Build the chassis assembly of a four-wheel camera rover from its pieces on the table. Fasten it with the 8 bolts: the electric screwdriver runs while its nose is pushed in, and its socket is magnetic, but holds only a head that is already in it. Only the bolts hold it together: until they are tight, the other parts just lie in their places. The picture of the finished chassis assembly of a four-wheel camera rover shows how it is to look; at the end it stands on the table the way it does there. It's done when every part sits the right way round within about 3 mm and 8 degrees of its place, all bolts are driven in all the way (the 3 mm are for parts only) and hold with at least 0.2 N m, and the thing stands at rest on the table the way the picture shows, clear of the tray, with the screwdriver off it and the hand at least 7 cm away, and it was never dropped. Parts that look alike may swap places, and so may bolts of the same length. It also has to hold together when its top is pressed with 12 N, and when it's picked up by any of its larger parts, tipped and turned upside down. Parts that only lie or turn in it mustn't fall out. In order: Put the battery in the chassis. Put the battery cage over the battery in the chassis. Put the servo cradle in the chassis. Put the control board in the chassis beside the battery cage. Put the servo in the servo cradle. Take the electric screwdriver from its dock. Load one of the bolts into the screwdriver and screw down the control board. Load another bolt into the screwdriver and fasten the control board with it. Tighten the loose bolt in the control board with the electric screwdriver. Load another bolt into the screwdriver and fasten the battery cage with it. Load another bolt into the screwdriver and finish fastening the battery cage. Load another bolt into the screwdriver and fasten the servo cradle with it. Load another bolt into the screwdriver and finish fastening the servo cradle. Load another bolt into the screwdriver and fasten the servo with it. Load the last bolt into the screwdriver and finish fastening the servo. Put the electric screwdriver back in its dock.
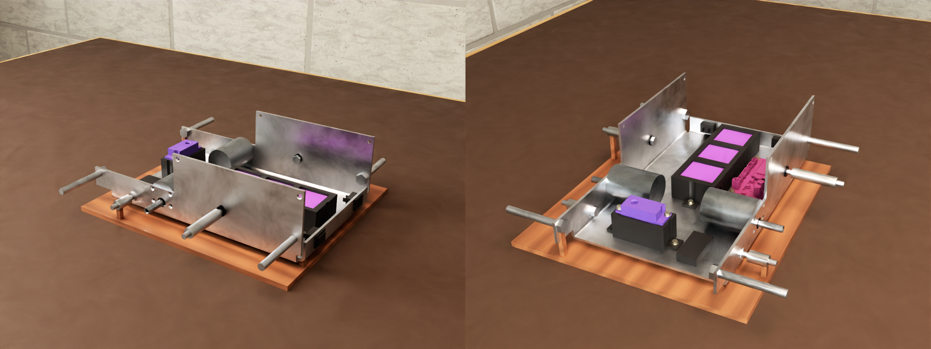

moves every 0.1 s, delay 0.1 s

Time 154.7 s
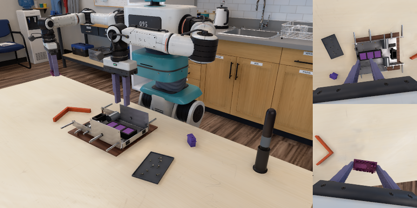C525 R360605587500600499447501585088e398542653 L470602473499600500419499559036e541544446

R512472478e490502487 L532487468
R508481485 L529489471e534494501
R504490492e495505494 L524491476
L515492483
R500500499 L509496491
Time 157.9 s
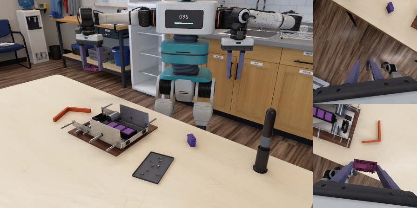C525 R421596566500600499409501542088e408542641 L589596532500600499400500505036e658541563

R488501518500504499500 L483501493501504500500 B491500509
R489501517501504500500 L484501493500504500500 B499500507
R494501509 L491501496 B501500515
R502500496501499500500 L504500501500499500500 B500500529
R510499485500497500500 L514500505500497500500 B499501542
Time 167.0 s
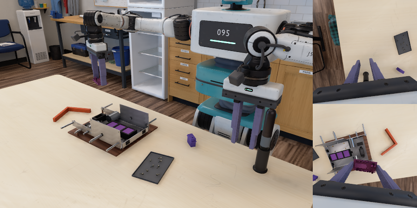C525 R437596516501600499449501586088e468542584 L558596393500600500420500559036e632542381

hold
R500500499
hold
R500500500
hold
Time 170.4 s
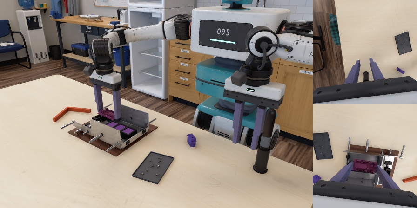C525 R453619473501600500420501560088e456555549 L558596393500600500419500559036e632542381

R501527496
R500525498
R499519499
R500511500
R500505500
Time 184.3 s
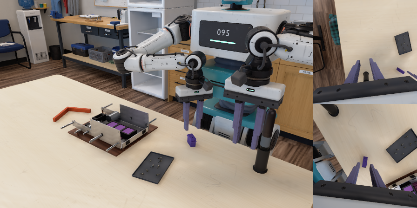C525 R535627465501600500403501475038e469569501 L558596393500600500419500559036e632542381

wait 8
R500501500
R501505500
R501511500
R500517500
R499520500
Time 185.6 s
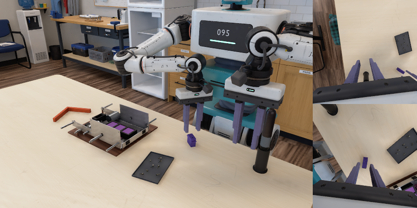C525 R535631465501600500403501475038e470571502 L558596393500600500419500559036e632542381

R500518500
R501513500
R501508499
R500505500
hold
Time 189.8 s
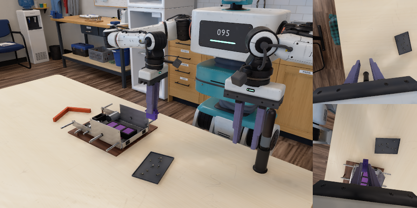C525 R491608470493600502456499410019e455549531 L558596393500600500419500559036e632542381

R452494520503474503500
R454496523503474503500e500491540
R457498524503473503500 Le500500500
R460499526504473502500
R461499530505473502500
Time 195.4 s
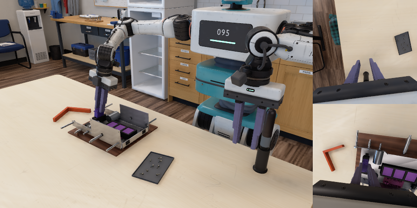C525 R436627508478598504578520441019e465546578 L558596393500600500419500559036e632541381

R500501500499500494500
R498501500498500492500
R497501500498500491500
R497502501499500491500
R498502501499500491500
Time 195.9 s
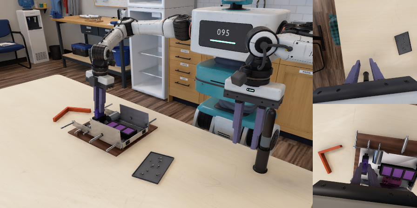C525 R435628508491600502580508441019e464546577 L558596393500600500419500559036e632541381

R498502501499500493500
R499504500
R499505500
R499505500500500500500
R500505500
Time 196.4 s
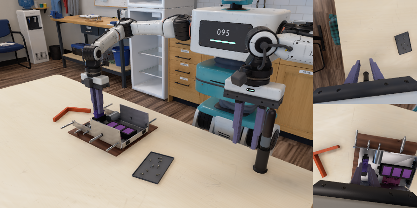C525 R434630509499600501580501441019e464547576 L558596393500600500419500559036e632541381

R500506500
R500506499
R499506499
R500505500
R500504500
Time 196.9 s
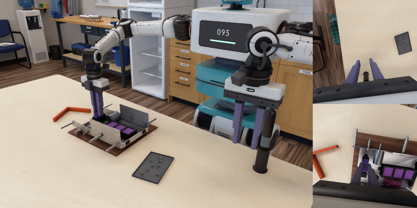C525 R434633508499600501580501441019e463548575 L558596393500600500419500559036e632541381

R500503500
R500502500
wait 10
R500501500500500500515
R500501500500500500510
hold
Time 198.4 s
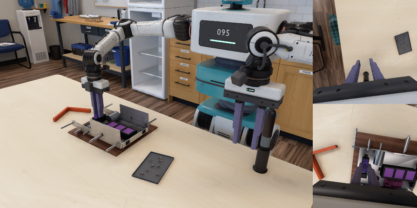C525 R434634508499600501580501441019e463548575 L558596393500600500419500559036e632541381

R500501501
hold
R499500500
hold
hold
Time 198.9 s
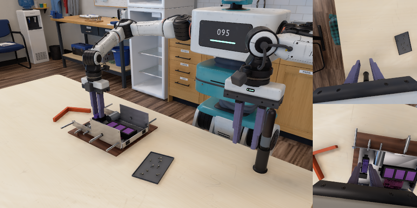C525 R434634509499600501580501441029e463548575 L558596393500600500419500559036e632541381

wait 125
R500497500
R500493500
R502484499
R505477499500501499531
R511471496499503498500
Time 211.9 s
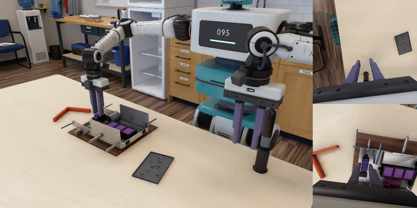C525 R434629508499600501580501441029e464547576 L558596393500600500419500559036e632541381

R519470492499505497500
R529474485499508496500
R537480479498511495500
R543485476498512493500
R546489475498513493500e494498489
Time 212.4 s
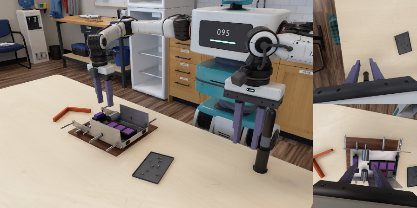C525 R449615501505600497571494429060e463545575 L558596393500600500419500559036e632541381

R547490474499513493500
R547490473499513492500
R546490472499514492500
R544491470499514492500
R543491467499514492500e490500473
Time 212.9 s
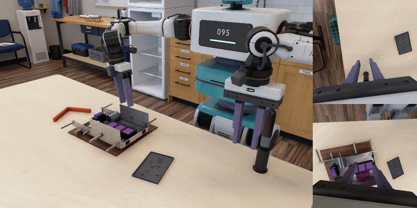C525 R477609485518598492547484413060e459546565 L558596393500600500419500559036e632541381

R543491466500513491500
R543490465500513491500
R543490465500513492500
R543492466500513492500
R543493467500512492500
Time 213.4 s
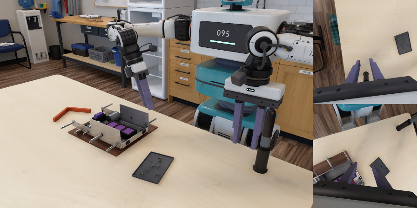C525 R501604466530594486521480404060e454547546 L558596393500600500419500559036e632542381

R544492470501512491500e499500463
R546491472501512491500
R547490474501511492500
R549490476502511492500
R550491478502512491500
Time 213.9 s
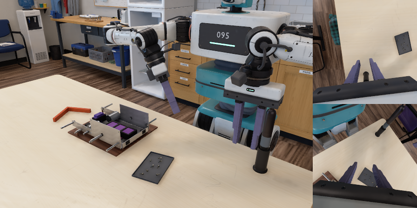C525 R524600452539590482499481402060e456547524 L558596393500600500419500559036e632543381

R550492479502512491500
R551491483502511491500
R552490485503511490500
R552490487503511490500e515498467
R551490487503511490500
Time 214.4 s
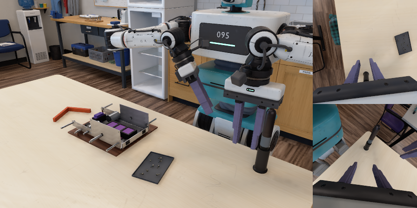C525 R552595442549584477475489404060e463548504 L558596393500600500419500559036e632542381

R549491485503511490500
R546495483504510491500
R540502483503508493500
R534510483502506495500
R527518485501503497500
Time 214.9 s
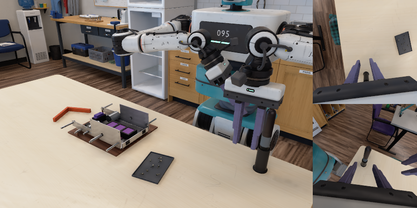C525 R578594432557577473457500410060e474550487 L558596393500600500419500559036e632542381

R522522487500501498500
R520526489
R519527491
R518525492
R516522492
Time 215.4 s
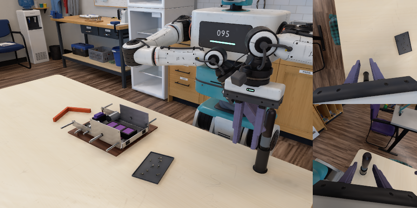C525 R589606427558576473456501410060e484559480 L558596393500600500419500559036e632542381

R513517493e513506493
R510512495
R505508496
R502505498
R501501499
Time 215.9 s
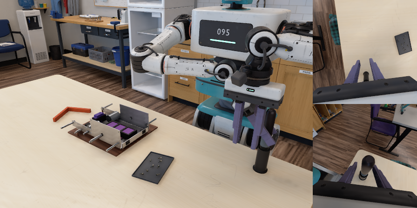C525 R594614424558576473456501410060e489561477 L558596393500600500419500559036e632541381

hold
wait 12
R500500500500500500460
R500500500500500500460
R500500500500500500460
hold
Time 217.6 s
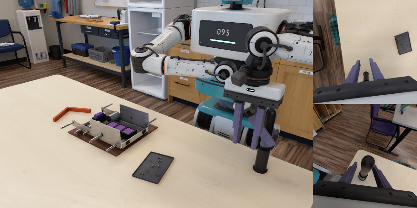C525 R595614424558576472456501410035e489561477 L558596393500600500419500559036e632541381

R500500500500500500460
R500500501500500500470
hold
hold
hold
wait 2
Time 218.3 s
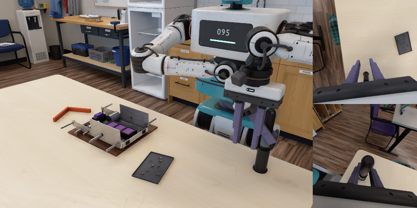C525 R595613423558576472456500410029e489561477 L558596393500600500419500559036e632541381

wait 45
R500498501
R501494501 L500500500500500500473
R500487501 L498501501500498500500
R500479501 L496502503500494500500
R499472500 L492505506500489501500
R499466499 L487508510499483502500
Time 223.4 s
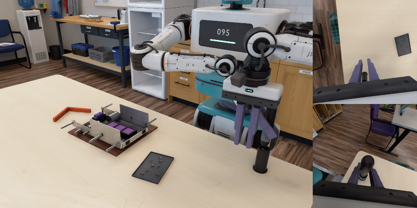C525 R594604424558576472456501410029e488557477 L555598395499600500412499548009e631542381

R499461500 L483511513499478502500
R497459503 L480513516500475502500
R492458507 L479514516500473502500
R487459511e488477507 L478514516500472502500
R481460516 L478513516500472502500e478509501
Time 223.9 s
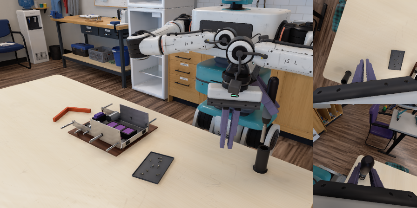C525 R590581428558576472456501410029e485546477 L544605403496600498400496501009e620545381

R476461521 L478513515501472503500
R473462524 L478514515501472503500
R473461524 L479513515501472503500
R475465523 L479512516501472503500
R478470521 L479513516501472503500e477506504
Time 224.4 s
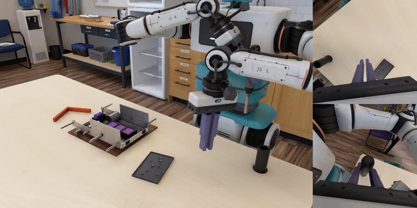C525 R576562440558576472456501410029e473536488 L532612411492600497414492450009e608551382

R483478515e489491516 L478513515501472503500
R489486510 L478512515502473503500
R495491504 L479512516502473503500
L480514516502472503500
L479514515502472504500
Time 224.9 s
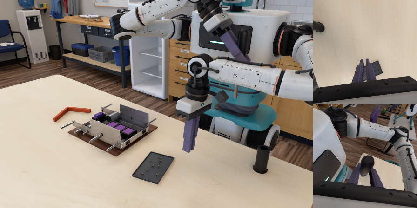C525 R572556444558576472456501410029e470534493 L520620418490599495451490413009e595556386

R500500500 L479513516502472504500
L479512516503473504500
L479512516503473504500
L479512516503472504500
L479512516503472504500
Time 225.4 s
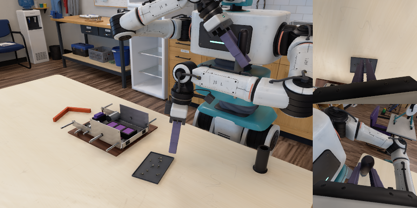C525 R572556444558576472456501410029e470534493 L509626426486599493502493400009e585563393

L479513516503473504500
L480513515503475504500
L483515513503479503500e488510514
L487517510502483503500
L492519506501490502500
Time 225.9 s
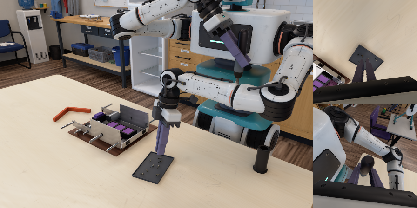C525 R572556444558576472456501410029e470533493 L501635433484598492541499409009e577570401

L496519502501495501500
L498514501
L500509501
L501504500
hold
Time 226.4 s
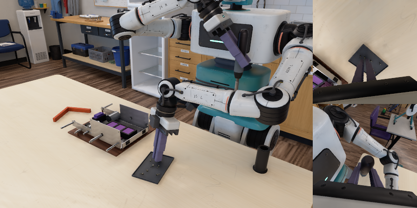C525 R572556444558576472456501410029e470533493 L500640433483598492544500410009e577573403

L500500500
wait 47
L500501500
L499503500500501500500
L499504499
L499505499
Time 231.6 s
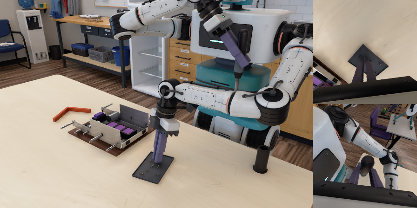C525 R572556444558576472456501410029e470533493 L500641433483598492543500410009e577574403

L500505500
L500505500
hold
L500502500
L500501500500500500491
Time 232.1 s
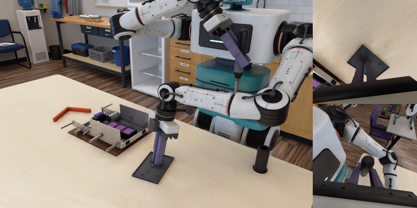C525 R572556444558576472456501410029e470533493 L500643433483598492543500410009e577575403

hold
hold
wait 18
L500500501
L500498501
L500494500
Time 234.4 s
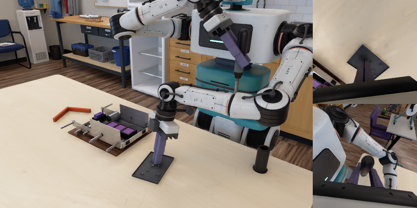C525 R572556444558576472456501410029e470533493 L500643433483598492543500410002e577575403

L500489499
L500486499501499501500
L500485499504497502500
L501485499508494503500
L502487499513490504500
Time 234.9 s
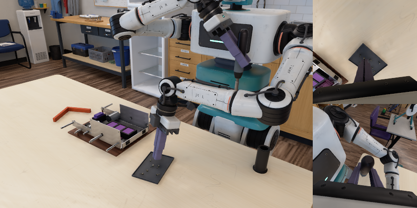C525 R572556444558576472456501410029e470533493 L500636433481598497547507412002e579573400

R499499499 L502489498518487505500e524505488
R494500497499502499500 L502490497520485504500
R487501493498504499500 L502490497522484504500
R477502490497506498500 L502491497523484503500
R468503487495508497500 L502490496523485502500
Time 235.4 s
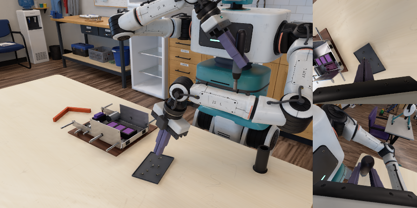C525 R568557442558575468452500412029e467536497 L501631432471593524565537434002e594578395

R459504485494511496500 L502489496523486500500
R454504487494512495500 L503489497523487499500
R452503490494512495500 L503488497524487498500
R452502494493512495500 L503488496524488497500
R452502498493512494500 L503488496524489496500
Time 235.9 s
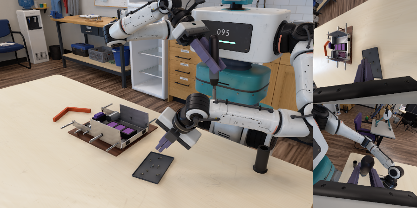C525 R542559435555564446433495426029e457548520 L503625430462574556579557479002e604584395

R451503501493512494500 L503488496525490495500
R452503504493512494500 L503488496525491494500
R453504507492512493500 L504488496525492493500
R453505510491512492500 L504488496525493492500
R455505512491513491500e513501566 L503487495525495492500
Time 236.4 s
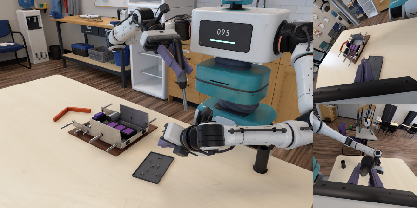C525 R516561437548546426417495444029e457556553 L506619428457546578586547519002e605588398

R461505513492512491500 L504486494525496491500
R468503512493510493500 L505486494525497490500
R478502509494507495500 L505487493525498490500
R488501505496505497500 L505487494524500490500
R495500502 L504488494522501490500
